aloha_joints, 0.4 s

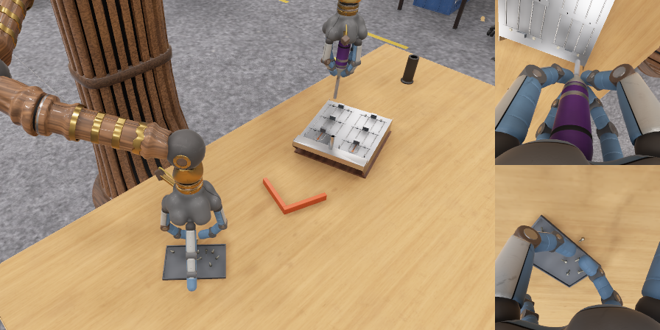R joints 50 72 -105 88 72 -75 -6, 703 -301 792, 0 -1 -100, 66 75 0, 13, tips 0 -16 163, 146 0 158, 0 16 163, -146 0 158. L joints 70 68 -89 115 69 -98 124, 600 368 950, 3 -1 -100, -15 -99 0, 19, tips 0 20 177, 22 0 177, 1 -19 177, -17 0 177. Torso joints 366. Base. Camera 1260 -660 1630, -53 51 -68, 69 72 0
[1.230, 1.184, -1.549, 2.009, 1.207, -1.713, 2.161, 0.10, 0.000, 0.020, 0.177, 0.022, 0.000, 0.177, 0.001, -0.019, 0.177, -0.017, 0.000, 0.177, 0.875, 1.264, -1.837, 1.534, 1.260, -1.302, -0.104, 0.07, 0.000, -0.016, 0.163, 0.146, 0.000, 0.158, 0.000, 0.016, 0.163, -0.146, 0.000, 0.158, 0.366, 0.000, 0.000, 0.000]

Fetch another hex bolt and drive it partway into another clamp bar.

[1.231, 1.203, -1.566, 2.009, 1.217, -1.691, 2.169, 0.02, 0.003, 0.002, 0.165, -0.010, 0.003, 0.155, 0.003, 0.004, 0.162, 0.002, -0.001, 0.166, 0.874, 1.261, -1.839, 1.529, 1.259, -1.300, -0.107, 0.07, 0.000, -0.016, 0.163, 0.146, 0.000, 0.157, 0.000, 0.016, 0.162, -0.146, 0.000, 0.158, 0.369, 0.000, 0.000, 0.000]
